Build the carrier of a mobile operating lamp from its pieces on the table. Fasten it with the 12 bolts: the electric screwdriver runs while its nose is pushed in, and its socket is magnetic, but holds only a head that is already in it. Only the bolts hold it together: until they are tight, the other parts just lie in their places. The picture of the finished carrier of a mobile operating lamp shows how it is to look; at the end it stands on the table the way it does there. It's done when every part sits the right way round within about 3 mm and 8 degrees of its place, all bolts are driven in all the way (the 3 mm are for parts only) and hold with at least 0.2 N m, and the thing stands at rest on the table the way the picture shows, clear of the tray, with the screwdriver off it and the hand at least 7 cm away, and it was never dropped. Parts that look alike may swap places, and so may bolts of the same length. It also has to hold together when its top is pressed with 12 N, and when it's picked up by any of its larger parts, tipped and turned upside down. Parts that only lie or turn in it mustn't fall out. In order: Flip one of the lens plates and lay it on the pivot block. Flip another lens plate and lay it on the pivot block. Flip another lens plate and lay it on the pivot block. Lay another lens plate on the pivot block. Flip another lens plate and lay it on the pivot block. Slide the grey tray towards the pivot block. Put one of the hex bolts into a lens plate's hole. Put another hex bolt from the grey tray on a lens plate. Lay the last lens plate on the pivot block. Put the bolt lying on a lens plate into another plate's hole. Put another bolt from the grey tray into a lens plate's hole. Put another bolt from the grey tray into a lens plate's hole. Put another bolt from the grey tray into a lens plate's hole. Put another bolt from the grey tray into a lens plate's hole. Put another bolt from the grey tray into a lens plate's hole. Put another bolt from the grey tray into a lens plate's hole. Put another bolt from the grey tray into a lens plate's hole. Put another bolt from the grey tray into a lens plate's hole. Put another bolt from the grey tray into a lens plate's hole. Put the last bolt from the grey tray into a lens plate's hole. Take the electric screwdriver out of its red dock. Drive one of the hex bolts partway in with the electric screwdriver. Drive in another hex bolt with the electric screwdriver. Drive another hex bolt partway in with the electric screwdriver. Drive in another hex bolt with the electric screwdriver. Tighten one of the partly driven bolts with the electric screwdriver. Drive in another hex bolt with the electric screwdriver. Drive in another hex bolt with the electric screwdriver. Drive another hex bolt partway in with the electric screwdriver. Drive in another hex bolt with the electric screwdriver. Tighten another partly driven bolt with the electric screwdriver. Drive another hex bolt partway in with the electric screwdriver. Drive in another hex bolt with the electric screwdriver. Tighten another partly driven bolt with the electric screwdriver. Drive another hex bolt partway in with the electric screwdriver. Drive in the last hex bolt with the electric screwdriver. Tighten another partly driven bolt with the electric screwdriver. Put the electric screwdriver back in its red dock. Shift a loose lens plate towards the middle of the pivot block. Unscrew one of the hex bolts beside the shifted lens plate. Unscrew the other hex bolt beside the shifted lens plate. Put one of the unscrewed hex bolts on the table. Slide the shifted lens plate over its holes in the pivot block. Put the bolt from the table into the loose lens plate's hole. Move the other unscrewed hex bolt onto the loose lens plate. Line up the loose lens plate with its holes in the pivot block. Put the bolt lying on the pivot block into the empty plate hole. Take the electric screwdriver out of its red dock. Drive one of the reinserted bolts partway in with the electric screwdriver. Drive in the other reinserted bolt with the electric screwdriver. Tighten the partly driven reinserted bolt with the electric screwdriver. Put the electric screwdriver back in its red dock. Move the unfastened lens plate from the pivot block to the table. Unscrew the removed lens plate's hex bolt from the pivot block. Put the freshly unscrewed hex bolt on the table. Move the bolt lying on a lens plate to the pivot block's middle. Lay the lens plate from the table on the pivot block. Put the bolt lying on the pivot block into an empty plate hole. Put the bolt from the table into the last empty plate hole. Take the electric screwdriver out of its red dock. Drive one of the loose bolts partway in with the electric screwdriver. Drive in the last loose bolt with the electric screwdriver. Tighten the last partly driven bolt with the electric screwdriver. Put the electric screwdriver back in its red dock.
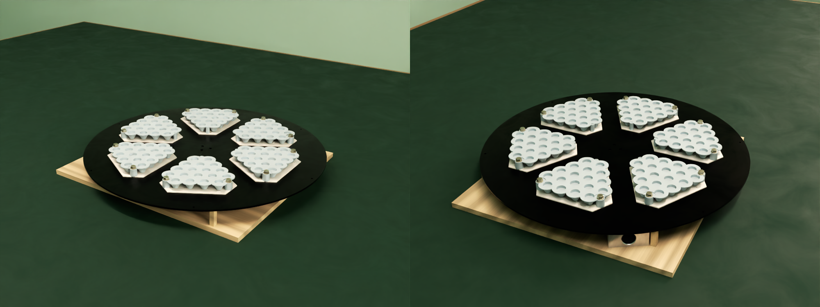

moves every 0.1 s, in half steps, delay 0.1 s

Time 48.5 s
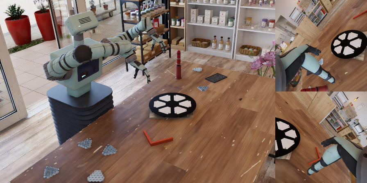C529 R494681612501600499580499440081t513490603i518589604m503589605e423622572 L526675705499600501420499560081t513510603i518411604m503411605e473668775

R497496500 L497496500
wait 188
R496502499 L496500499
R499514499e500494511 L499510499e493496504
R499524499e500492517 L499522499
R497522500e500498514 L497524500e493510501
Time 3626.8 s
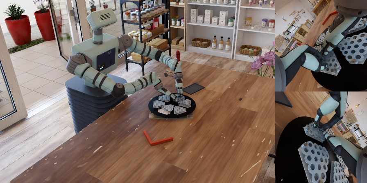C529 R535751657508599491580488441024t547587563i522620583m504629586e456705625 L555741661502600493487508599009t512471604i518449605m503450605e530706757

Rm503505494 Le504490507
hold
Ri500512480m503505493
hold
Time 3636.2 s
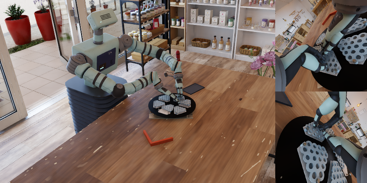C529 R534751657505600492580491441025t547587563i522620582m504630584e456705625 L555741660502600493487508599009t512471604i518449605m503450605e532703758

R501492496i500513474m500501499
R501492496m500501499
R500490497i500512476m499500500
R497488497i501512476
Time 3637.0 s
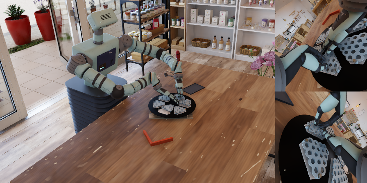C529 R532751657507599491580489442029t547587563i523628571m504630584e454707623 L555741660502600493487508599009t512471604i518449605m503450605e532703758

R493486499i500495509 L499528501t504511503
R496490499i500491518m500499501 L499530501
R497492500i500489519
Ri500493510 Lt504511503
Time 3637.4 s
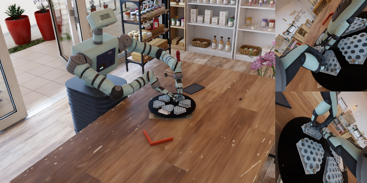C529 R531748657510599490580486442028t547587563i522626575m504629585e453707622 L555741661502600492487508599009t512471604i518449605m503450605e531703758

hold
hold
Ri500499500
hold
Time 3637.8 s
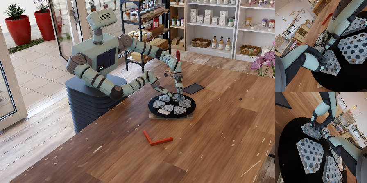C529 R531747657510599490580486442024t547587563i522618585m504629585e453707622 L555741661502600493487508599008t512470604i518449605m503450605e532703758

Ri500499500 Lt504512503
Ri501504495
hold
hold
Ri500503496 Lt505513503
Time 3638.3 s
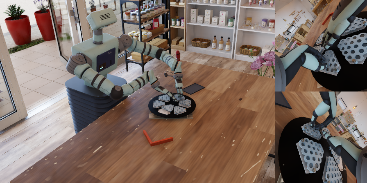C529 R531747657510599490580486442024t547587563i522618584m504629585e453707622 L555741661502600493487508599008t512471604i518449605m503450605e532703758

L497528500
Ri500499500 L497526500
L496522501
R500498497i500503496 L497518503
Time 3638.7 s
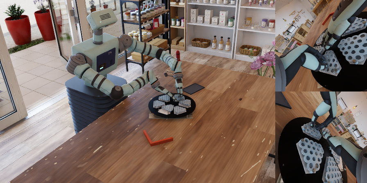C529 R531748657510599490580486442023t547587563i522616587m504629585e453707622 L555741660502600493487508599009t512471605i518449605m503450605e532703758

L497512503
R497492500 L497500503t504513502
R496484501 L497484503
R491468503e504488496 L497464503
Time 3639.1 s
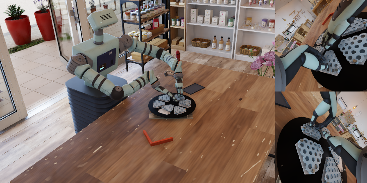C529 R531746657509599490580486442024t547587563i522618584m504629585e453707622 L556740661502600493487507599018t516480607i518449605m503450605e532702759

R489450503i500499500 L496444501t498496499
R489442500 L491436503500494500500t497491498
R489440500i501503497 L487432507503488500500t497490498
R490450501i501504495 L484424513504482501500
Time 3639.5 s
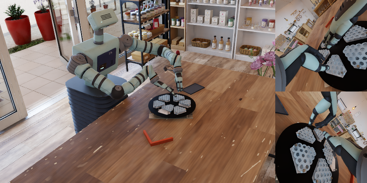C529 R529734657510599490580486442023t547587563i522616587m504629585e454704620 L554726662502600493482507598013t513475605i518449605m503450605e535694760

R493468501 L481416518503474503500
R496482501 L476412524503468503500
Ri500499500 L470412524506466503500
Ri500502497 L472412519506466503500
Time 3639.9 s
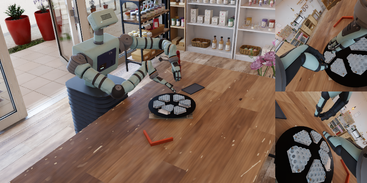C529 R529730658510599490580486442023t547587563i522618585m504629585e455704621 L550708667502600496460504592010t513473605i518449605m503450605e537681764

R496498499 L476412515506468503500
L477414517506468503500
L477418517504470501500
L480432514504476501500
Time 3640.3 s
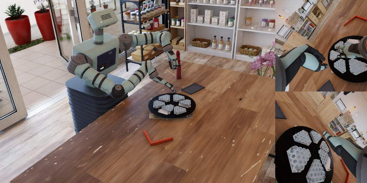C529 R528730657509599490580486442023t547587563i522618585m504629585e455704621 L545689671501600500439501579010t513473605i518449605m503450605e538666763

L486452511504482501500
L493472507501490501500
L496488501
hold
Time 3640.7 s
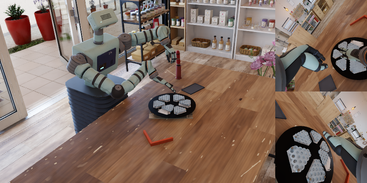C529 R528730657509599490580486442024t547587563i522618585m504629585e455704621 L544683673500600501432499573010t513473605i518449605m503450605e538660762

hold
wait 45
Rt510492505i498498502m500491508
Rt520470518i495488510m499458520
Rt510445533i492478516m500421505
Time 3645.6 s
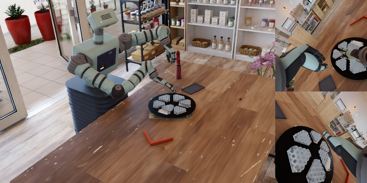C529 R528730657509599490580486442023t551584565i521616587m503624590e454704621 L544683673500600501432499574010t513473605i518449605m503450605e538660762

Rt481426538i493476515m502420472
Rt455428525m502449461
Rt457453512m502483471
Rt473472499
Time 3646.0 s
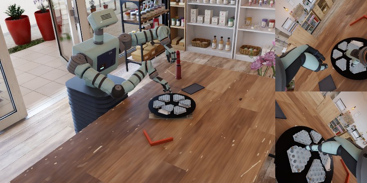C529 R528730657509599490580486442044t535508606i513591603m505538571e454704621 L544683673500600501432499574010t513473605i518449605m503450605e538660762

Rm500499495
Rt493494498m500500496
Rm500500497
hold
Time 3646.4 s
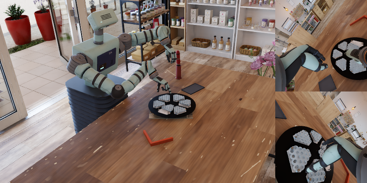C529 R528730657509599490580486442061t516490603i513590604m505537563e454704621 L544683673500600501432499574010t513473605i518449605m503450605e538660762

R496498493500502500500t498509500i499490499e500492492 L500496506
R495498477501504501500t499513496i500483492 L503494517
R492496457501506501500t499516489i500484488 L510492535
R488496433504510501500t500513487i501489488 L521488555e481498555
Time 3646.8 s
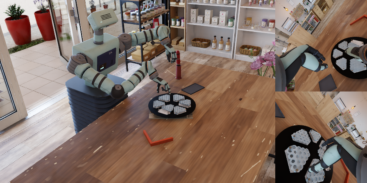C529 R528730654508599490579487440043t513500602i513575600m505537562e453703617 L545682676500600501432499574010t513473605i518449605m503450605e537659767

R485498416506512503500t500511490i500490494e472500452 L529488570
R484500406506514503500t501511495i501489498 L535488578
R481498404506516503500t501510499i501488500 L535488578
R483500402504514504500t501512500i501490500 L530492574
